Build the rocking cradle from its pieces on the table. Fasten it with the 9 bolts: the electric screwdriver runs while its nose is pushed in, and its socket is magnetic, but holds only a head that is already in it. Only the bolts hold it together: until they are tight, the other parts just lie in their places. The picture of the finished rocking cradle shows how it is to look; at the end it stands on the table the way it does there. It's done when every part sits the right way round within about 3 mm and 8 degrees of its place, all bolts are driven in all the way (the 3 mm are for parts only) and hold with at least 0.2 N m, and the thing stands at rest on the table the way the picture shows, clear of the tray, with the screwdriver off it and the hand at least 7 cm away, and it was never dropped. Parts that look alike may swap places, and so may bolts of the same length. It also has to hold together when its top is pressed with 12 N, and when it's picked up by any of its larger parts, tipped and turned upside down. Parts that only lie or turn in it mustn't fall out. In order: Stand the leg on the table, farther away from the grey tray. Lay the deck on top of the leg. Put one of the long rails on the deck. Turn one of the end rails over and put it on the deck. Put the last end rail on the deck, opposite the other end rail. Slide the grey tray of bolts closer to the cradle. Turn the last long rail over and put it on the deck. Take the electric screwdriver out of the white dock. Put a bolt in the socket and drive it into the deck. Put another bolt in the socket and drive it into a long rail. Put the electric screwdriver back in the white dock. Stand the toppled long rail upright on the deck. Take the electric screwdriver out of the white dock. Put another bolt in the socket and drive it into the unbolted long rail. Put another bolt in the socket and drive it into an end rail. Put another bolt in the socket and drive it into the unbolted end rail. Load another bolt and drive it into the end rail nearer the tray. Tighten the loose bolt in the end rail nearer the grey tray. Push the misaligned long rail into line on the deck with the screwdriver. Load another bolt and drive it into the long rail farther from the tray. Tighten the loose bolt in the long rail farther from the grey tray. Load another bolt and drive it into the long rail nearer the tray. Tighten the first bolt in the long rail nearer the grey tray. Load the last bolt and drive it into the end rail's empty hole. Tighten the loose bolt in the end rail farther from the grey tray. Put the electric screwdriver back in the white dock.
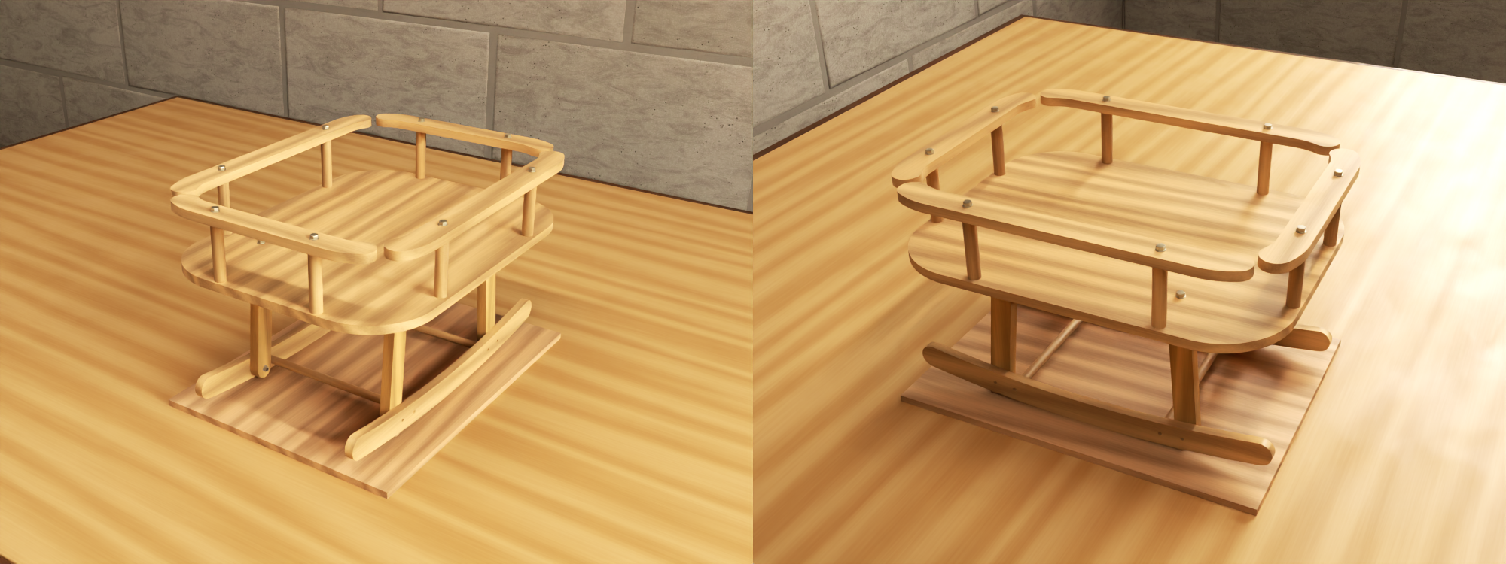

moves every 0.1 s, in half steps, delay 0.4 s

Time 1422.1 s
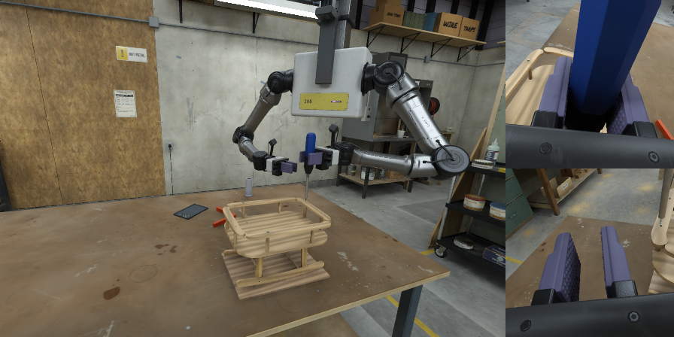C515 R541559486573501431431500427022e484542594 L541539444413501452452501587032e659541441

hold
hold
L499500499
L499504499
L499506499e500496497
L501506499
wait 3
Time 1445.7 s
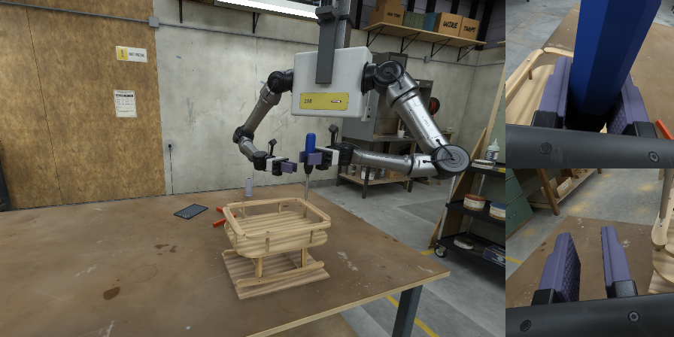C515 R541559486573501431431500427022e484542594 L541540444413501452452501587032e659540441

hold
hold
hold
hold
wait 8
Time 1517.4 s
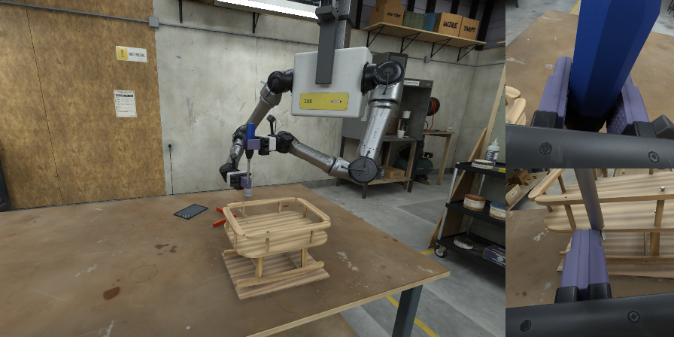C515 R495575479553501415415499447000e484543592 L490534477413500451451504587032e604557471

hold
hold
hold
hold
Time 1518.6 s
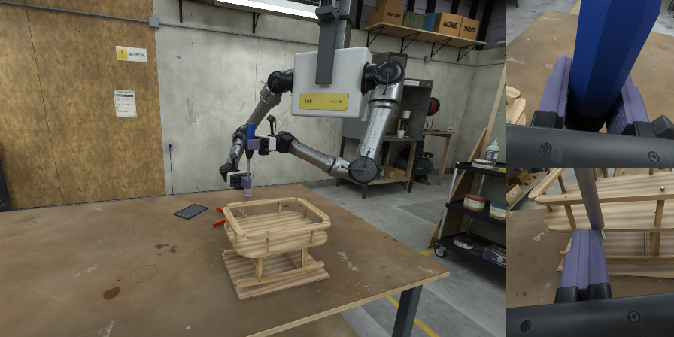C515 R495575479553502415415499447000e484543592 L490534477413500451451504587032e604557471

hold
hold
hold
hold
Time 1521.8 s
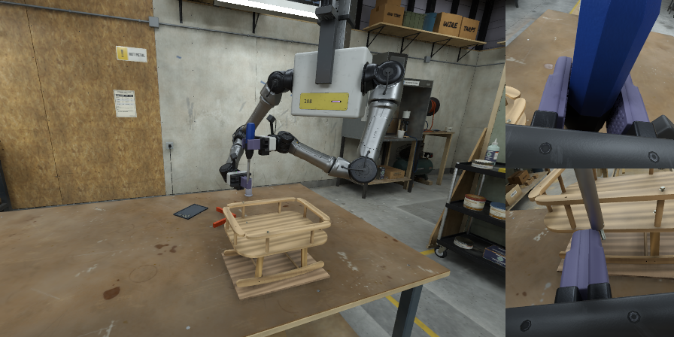C515 R495575479553502415415499447000e484543592 L490534477413500451451504587032e604557471

hold
hold
hold
hold
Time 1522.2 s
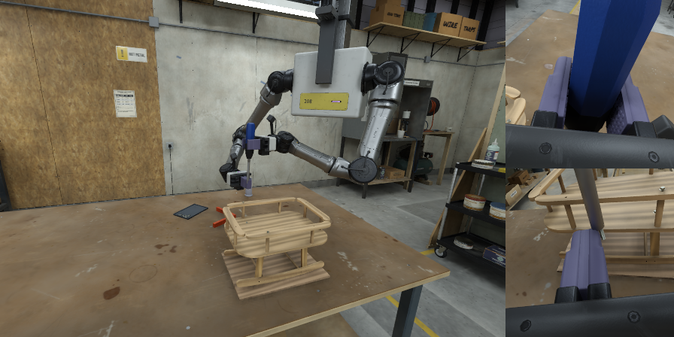C515 R495575479553502415415499447000e484543592 L490534477413500451451504587032e604557471

hold
hold
hold
hold
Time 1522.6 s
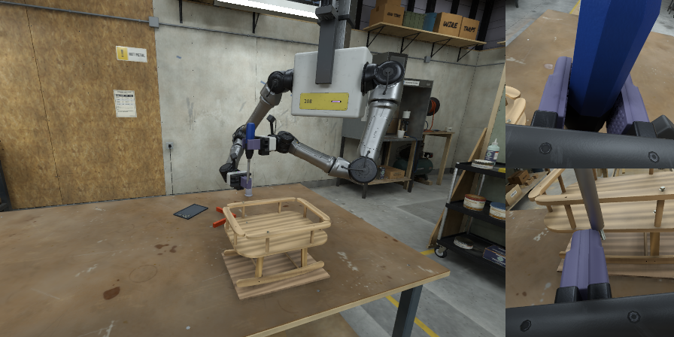C515 R495575479553502415415499447000e484543592 L490534477413500451451504587032e604557471

hold
hold
hold
hold
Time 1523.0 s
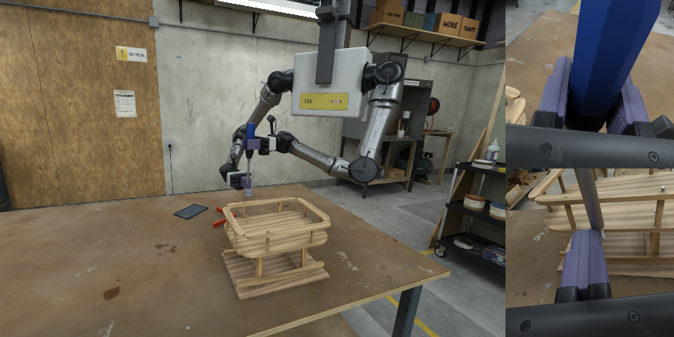C515 R495575479553502415415499447000e484543592 L490534477413500451451504587032e604557471

hold
hold
hold
hold
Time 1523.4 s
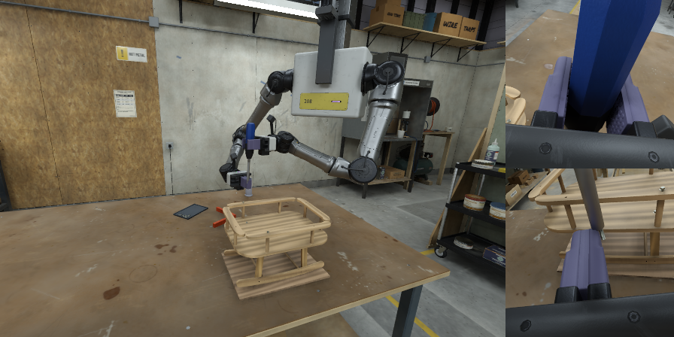C515 R495575479553502415415499447000e484543592 L490534477413500451451504587032e604557471

hold
hold
hold
hold
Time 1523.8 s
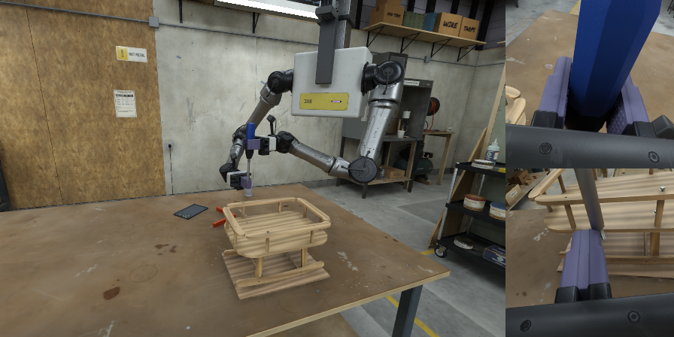C515 R495575479553502415415499447000e484543592 L490534477413500451451504587032e604557471

hold
hold
hold
hold
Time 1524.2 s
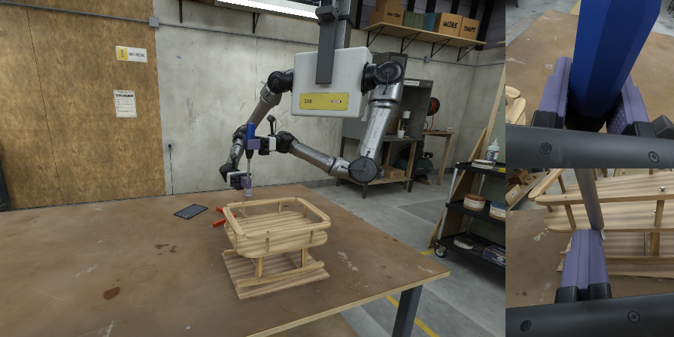C515 R495575479553502415415499447000e484543592 L490534477413500451451504587032e604557471

hold
hold
hold
hold
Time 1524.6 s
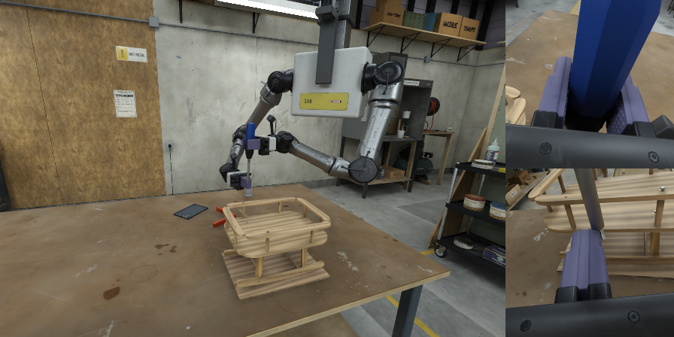C515 R495575479553502415415499447000e484543592 L490534477413500451451504587032e604557471

hold
hold
hold
hold
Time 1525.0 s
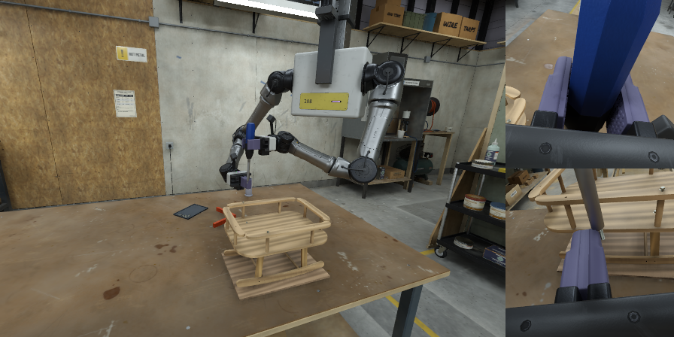C515 R495575479553502415415499447000e484543592 L490534477413500451451504587032e604557471

hold
hold
hold
hold
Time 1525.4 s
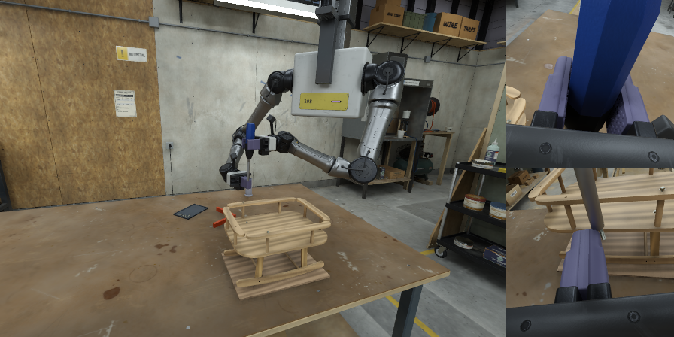C515 R495575479553502415415499447000e484543592 L490534477413500451451504587032e604557471

hold
hold
hold
R499498501
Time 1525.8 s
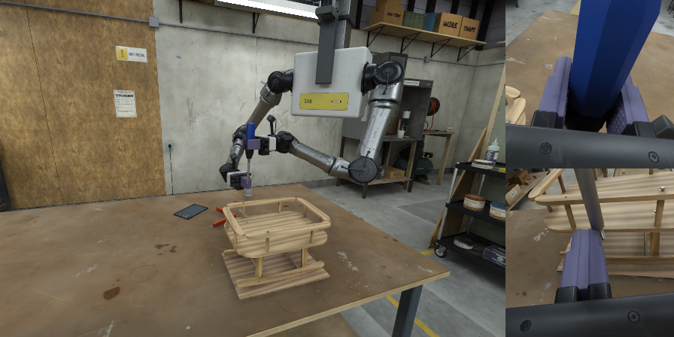C515 R495575479553502415415499447000e484543592 L490534477413500451451504587032e604557471

R494500505
R491500511
R489498515
R491498517500500500516e507498513
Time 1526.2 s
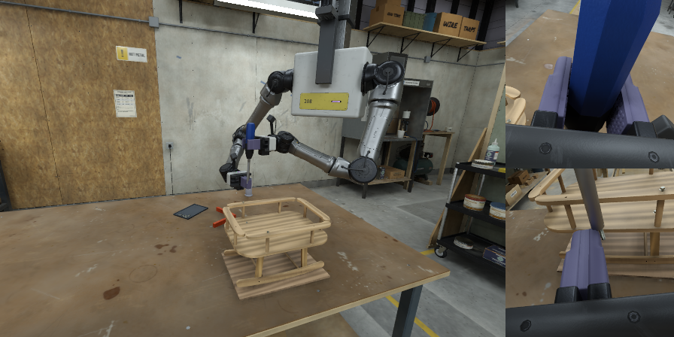C515 R495575479553502415415499447000e484543592 L490534477413500451451504587032e604557471

R491500517
R494500514
R494500508
hold
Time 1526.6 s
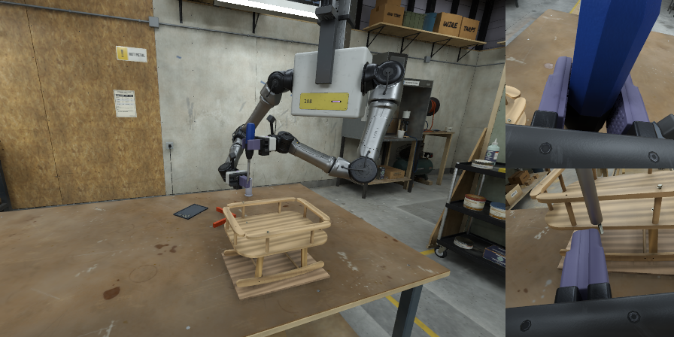C515 R493575481553501415415499447000e484542593 L490534477413500451451504587032e604557471

R499500499
hold
hold
hold
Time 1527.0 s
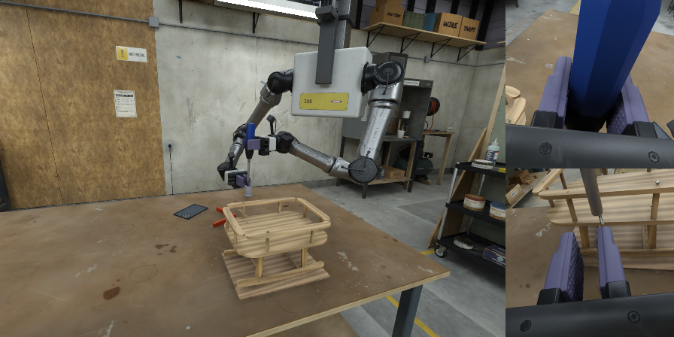C515 R492575484553501415415499447016e484542595 L490534477413500451452504587032e604557471

hold
hold
hold
hold
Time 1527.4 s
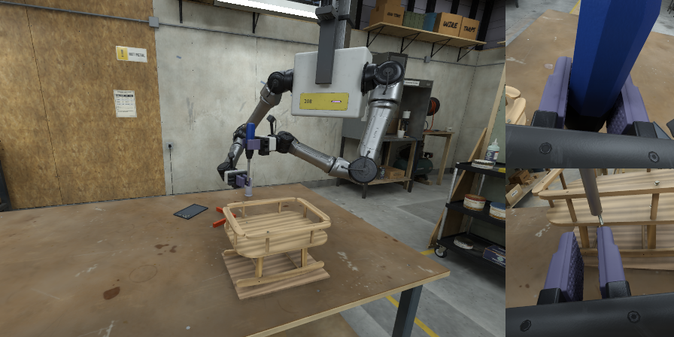C515 R492575483553501415415499447016e484542595 L490534477413500451451504587032e604557471

hold
hold
hold
hold
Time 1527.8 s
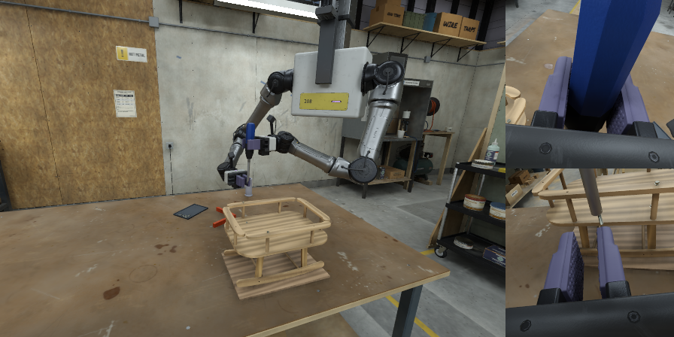C515 R492575483553501415415499447016e484542595 L490534477413500451451504587032e604557471

hold
hold
hold
hold
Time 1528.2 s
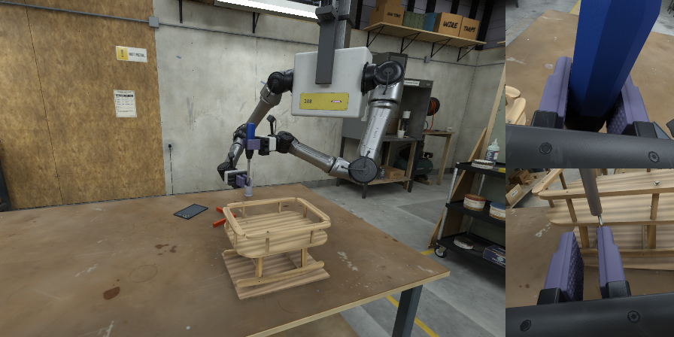C515 R492575483553501415415499447016e484542595 L490534477413500451451504587032e604557471

hold
hold
hold
hold
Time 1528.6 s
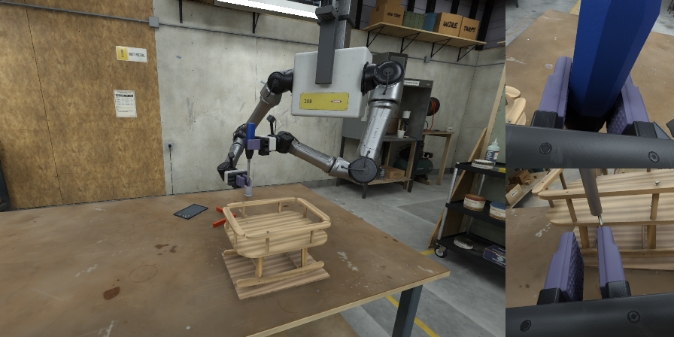C515 R492575483553501415415499447016e484542595 L490534477413500451451504587032e604557471

hold
hold
hold
hold
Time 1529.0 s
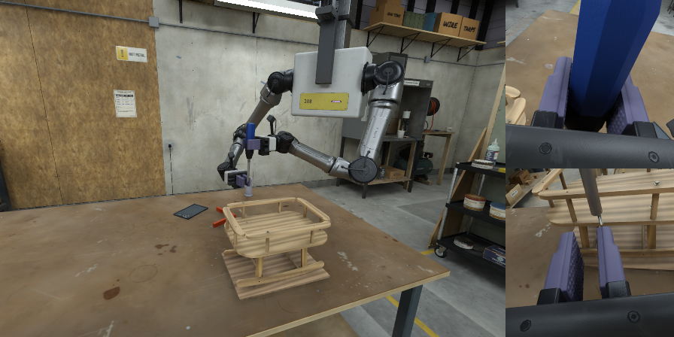C515 R492575483553501415415499447016e484542595 L490534477413500451451504587032e604557471

hold
hold
hold
hold
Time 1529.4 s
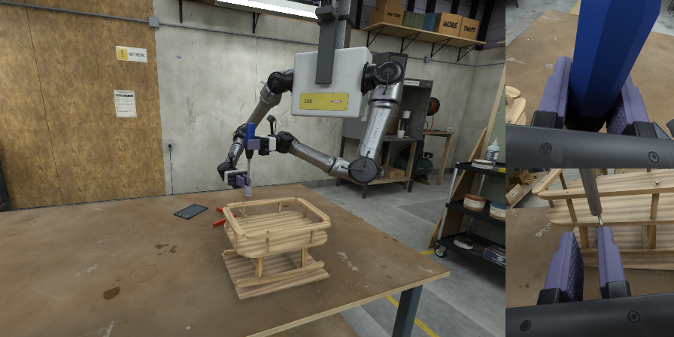C515 R492575483553501415415499447016e484542595 L490534477413500451451504587032e604557471

hold
hold
hold
hold
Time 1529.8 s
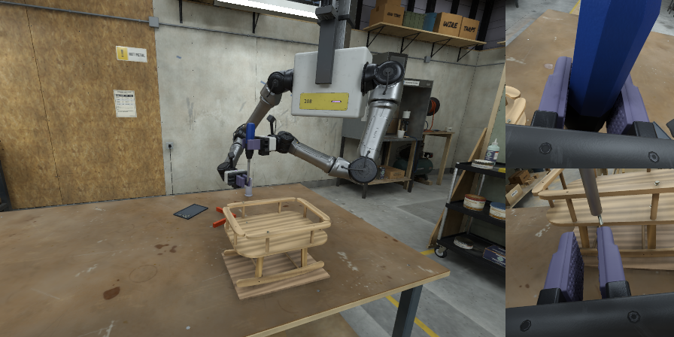C515 R492575483553501415415499447016e484542595 L490534477413500451451504587032e604557471

hold
hold
hold
hold
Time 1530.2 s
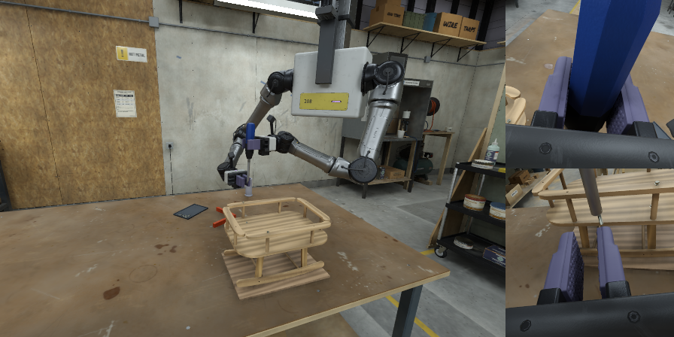C515 R492575483553501415415499447016e484542595 L490534477413500451451504587032e604557471

hold
hold
hold
hold
hold
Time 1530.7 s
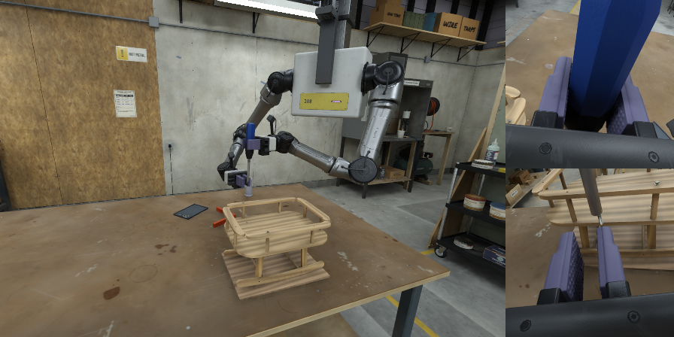C515 R492575483553501415415499447016e484542595 L490534477413500451451504587032e604557471

hold
hold
hold
hold
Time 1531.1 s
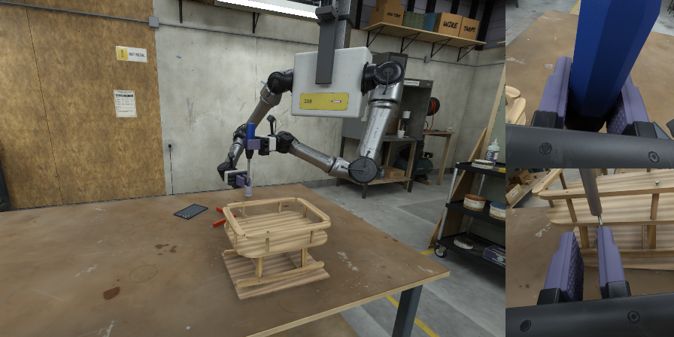C515 R492575483553501415415499447016e484542595 L490534477413500451451504587032e604557471

hold
hold
hold
hold
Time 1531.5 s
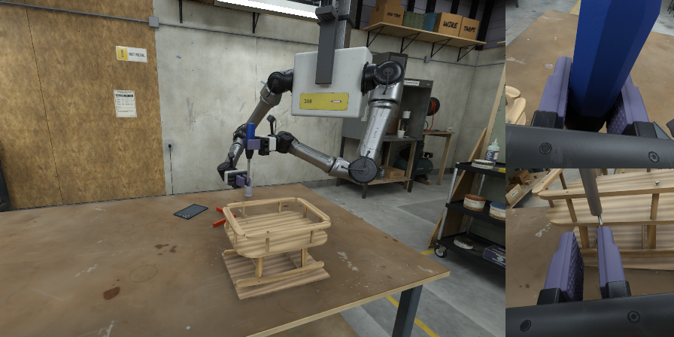C515 R492575483553501415415499447016e484542595 L490534477413500451451504587032e604557471

L500498500501500499500
L499496501504500496500
L499496501507500496500
L497496500507500496500
L500496500506500497500
hold
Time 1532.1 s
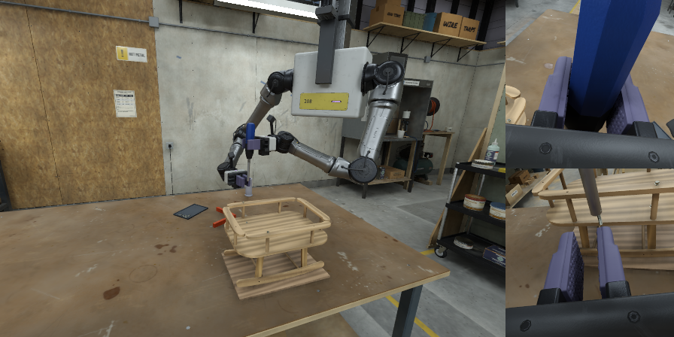C515 R492575483553501415415499447016e484542595 L490534477413500451452504587032e604557471

hold
hold
hold
hold
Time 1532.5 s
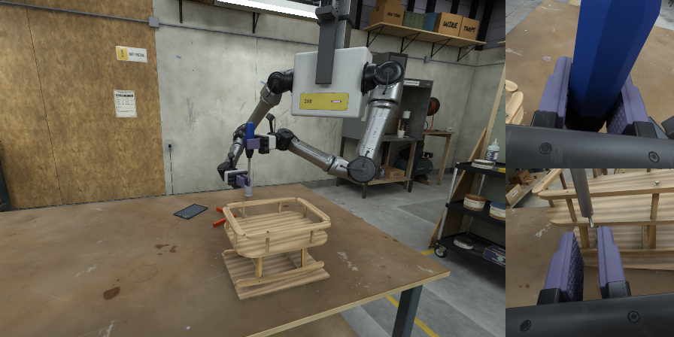C515 R492575483553501415415499447016e484542595 L490533477413505452452501588032e603556472

hold
hold
hold
hold
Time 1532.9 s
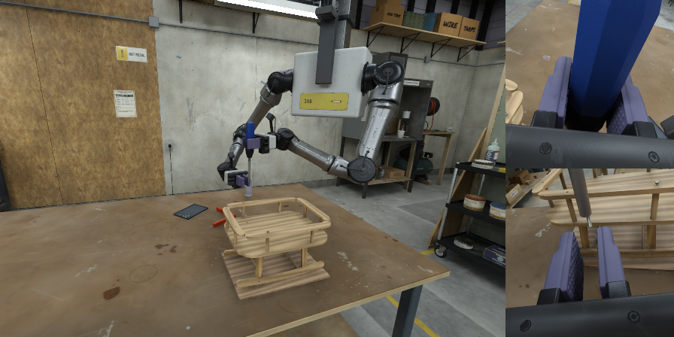C515 R492575483553501415415499447016e484542595 L490533477413505452452501588032e603556472

hold
hold
hold
hold
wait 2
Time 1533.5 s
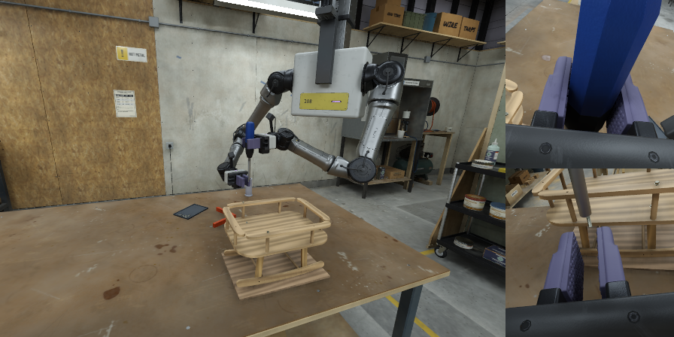C515 R492575483553501415415499447016e484542595 L490533477413505452452501588032e603556472

hold
hold
hold
hold
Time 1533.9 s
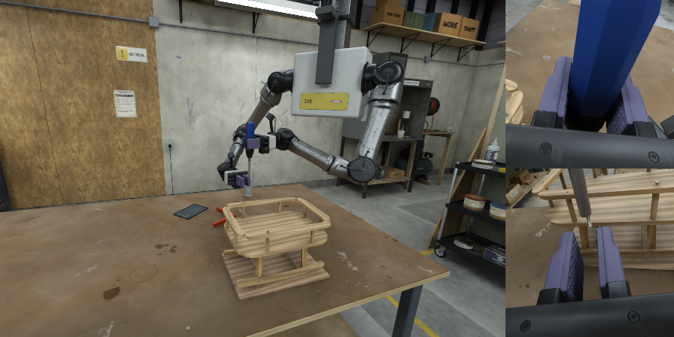C515 R492575483553501415415499447016e484542595 L490533477413505452452501588032e603556472

hold
hold
hold
hold
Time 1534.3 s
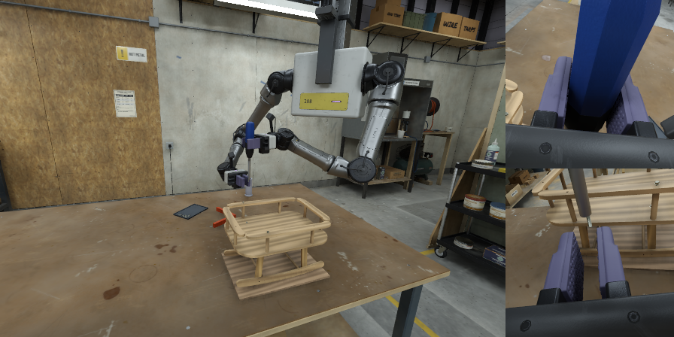C515 R492575483553501415415499447016e484542595 L490533477413505452452501588032e603556472

hold
hold
hold
hold
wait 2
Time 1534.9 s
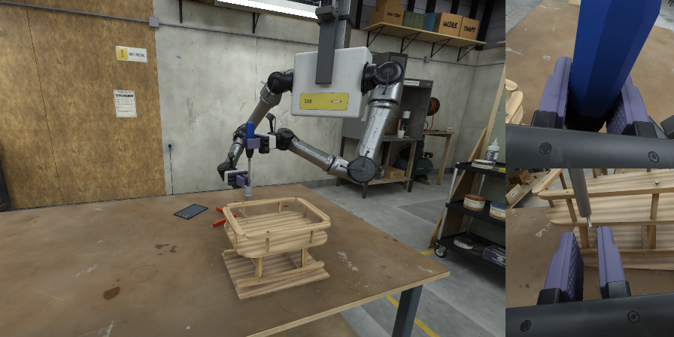C515 R492575483553501415415499447016e484542595 L490533477413505452452501588032e603556472

hold
hold
hold
hold
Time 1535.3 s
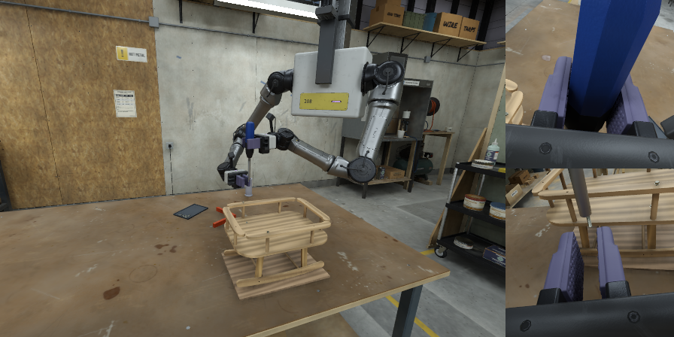C515 R492575483553501415415499447016e484542595 L490533477413505452452501588032e603556472

hold
hold
R502500496500500500497
R506500486500500500508
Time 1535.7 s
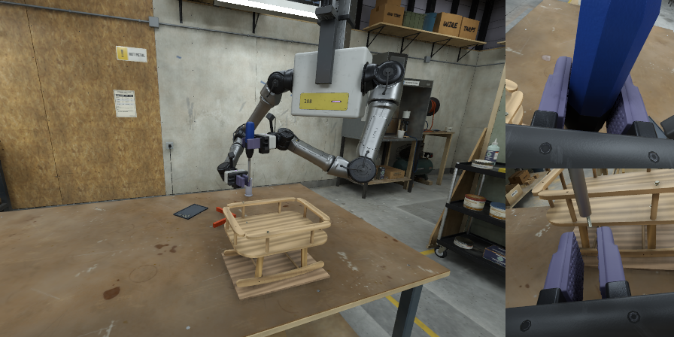C515 R492575483553501415415499447016e484542595 L490533477413505452452501588032e603556472

R509500481
R509500481
R509502483
R509502483
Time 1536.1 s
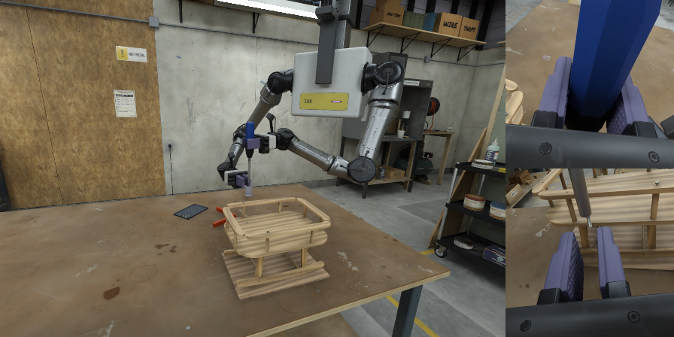C515 R492575483553501415415499447016e484542595 L490533477413505452452501588032e603556472

R506500486
hold
R500500500500500500503
R499500501500500500497
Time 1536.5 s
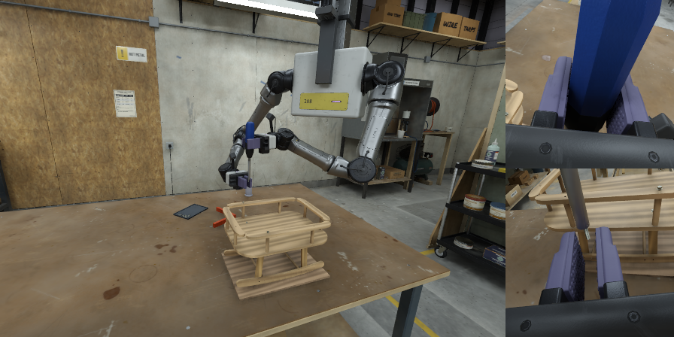C515 R494575480553501415415499447014e485543592 L490533477413505452452501588032e603556472

R500500500500500500497
hold
hold
R500500500500500500497
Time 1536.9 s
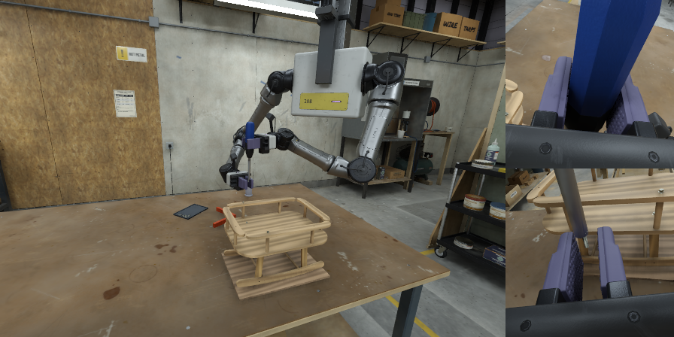C515 R495575477553501415415499447017e485544591 L490533477413505452452501588032e603556472

hold
hold
R499500499500500500496
R499500499500500500497
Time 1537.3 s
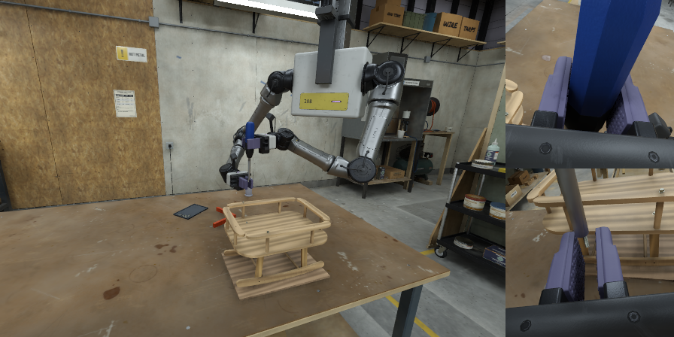C515 R495575478553501415415499447014e485544591 L490533477413505452452501588032e603556472

hold
R500500500500500500497
hold
hold
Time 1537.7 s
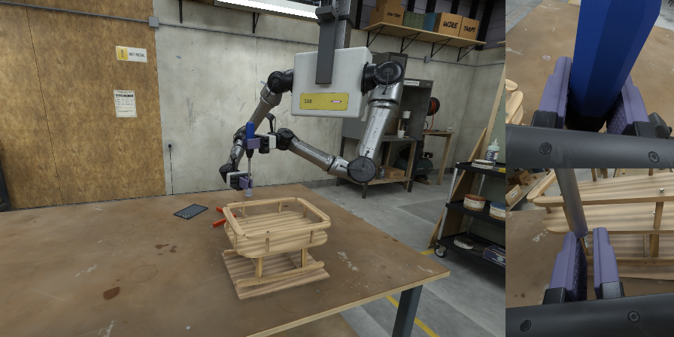C515 R495575477553501415415499447006e485544591 L490533477413505452452501588032e603556472

R499492499
hold
hold
hold
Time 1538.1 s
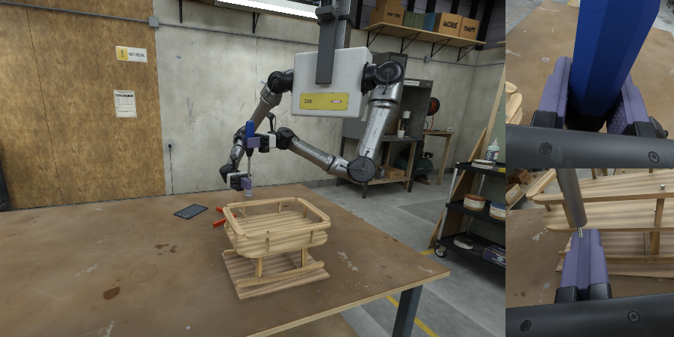C515 R495576478553502415415500447000e485544591 L490532477412504452452500588032e603556472

hold
hold
hold
hold
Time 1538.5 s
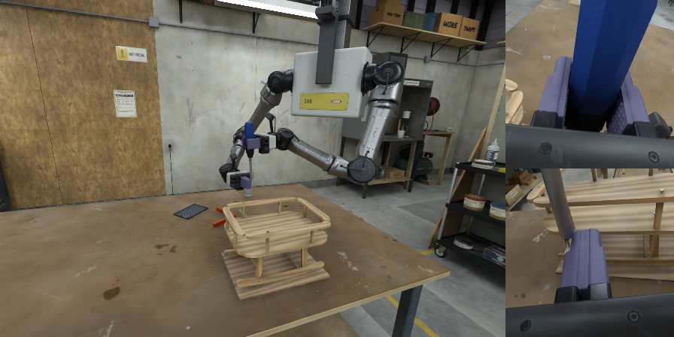C515 R495575477553501415415499447000e485544591 L490533477413505452452501588032e603556472

hold
hold
hold
hold
hold
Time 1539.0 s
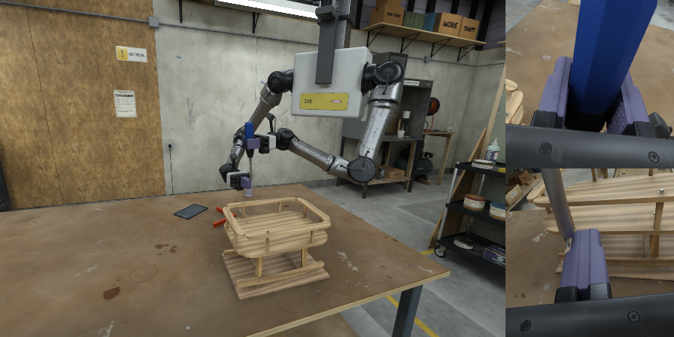C515 R495575477553501415415499447000e485544591 L490533477413505452452501588032e603556472

hold
hold
hold
hold
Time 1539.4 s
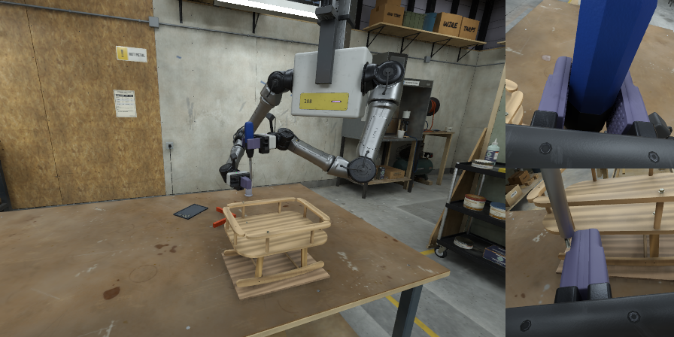C515 R495575477553501415415499447000e485544591 L490533477413505452452501588032e603556472

hold
hold
hold
hold
hold
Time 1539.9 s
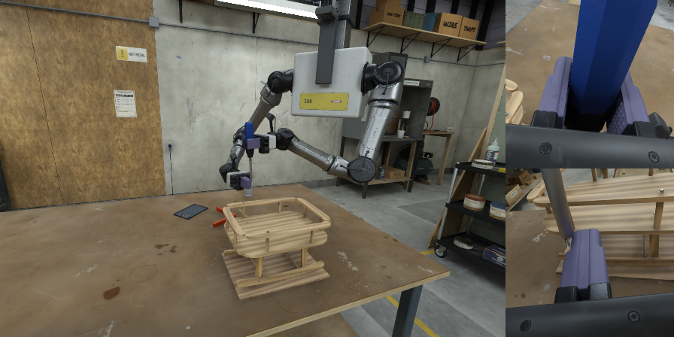C515 R495575477553501415415499447000e485544591 L490533477413505452452501588032e603556472

hold
hold
hold
hold
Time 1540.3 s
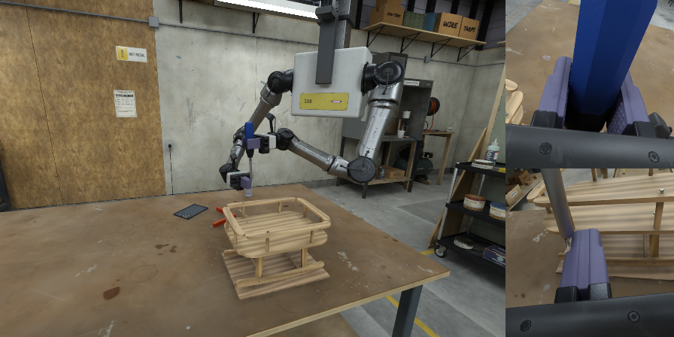C515 R495575477553501415415499447000e485544591 L490533477413505452452501588032e603556472

hold
hold
hold
hold
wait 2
